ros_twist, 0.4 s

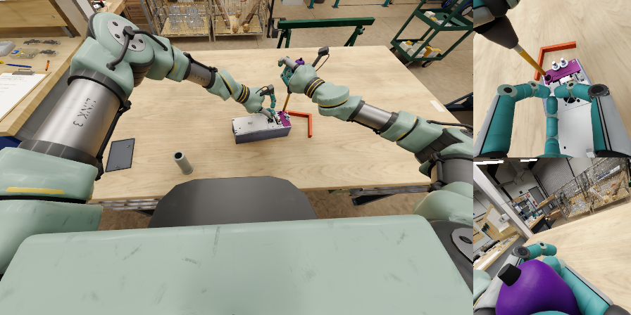R 658 -190 239, 87 50 -2, 21 -41 -89, 10, tips 0 0 138, -14 -8 56, 18 -12 85. L 569 -175 104, 11 -80 -59, -98 -19 7, 8, tips 0 12 132, 10 -6 133, -10 -6 132. Base. Camera 92 -5 571, 49 -2 -87, -5 -100 0

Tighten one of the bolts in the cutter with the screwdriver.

right_twist: {linear: {x: 0.001, y: 0.000, z: -0.005}, angular: {x: 0.00, y: 0.00, z: 0.00}}
right_gripper: {position: 0.000}
right_thumb: {thumb_x: 0.000, thumb_y: 0.000, thumb_z: 0.000}
right_index: {index_x: 0.000, index_y: 0.000, index_z: 0.000}
right_middle: {middle_x: 0.000, middle_y: 0.000, middle_z: 0.000}
left_twist: {linear: {x: 0.000, y: 0.000, z: 0.000}, angular: {x: 0.00, y: 0.00, z: 0.00}}
left_gripper: {position: 0.008}
left_thumb: {thumb_x: 0.000, thumb_y: 0.000, thumb_z: 0.000}
left_index: {index_x: 0.000, index_y: 0.000, index_z: 0.000}
left_middle: {middle_x: 0.000, middle_y: 0.000, middle_z: 0.000}
cmd_vel: {linear: {x: 0.000, y: 0.000}, angular: {z: 0.000}}
